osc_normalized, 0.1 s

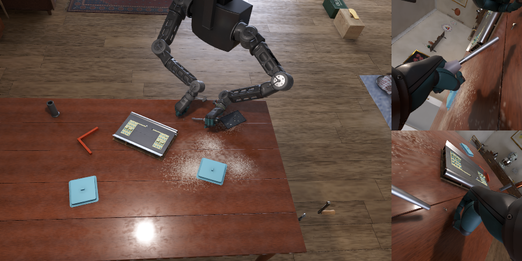R 461 129 15, -2 -10 -99, 98 -20 0, 0, tips 18 39 105, 19 52 107, 6 44 66, -10 42 59. L 454 343 48, 55 40 -73, -83 22 -51, 0, tips 36 -63 103, 19 -35 72, 5 -34 71, -9 -31 65. Base. Camera 1365 851 1419, -50 -33 -80, -64 77 8

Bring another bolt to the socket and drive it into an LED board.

[0.000, 0.000, 0.000, 0.000, 0.000, 0.000, 1.00, 0.000, 0.000, 0.000, 0.000, 0.000, 0.000, 0.000, 0.000, 0.000, 0.000, 0.000, 0.000, 0.000, 0.000, 0.000, 0.000, 0.000, 0.000, 1.00, 0.000, 0.000, 0.000, 0.000, 0.000, 0.000, 0.000, 0.000, 0.000, 0.000, 0.000, 0.000, 0.000, 0.000, 0.000]
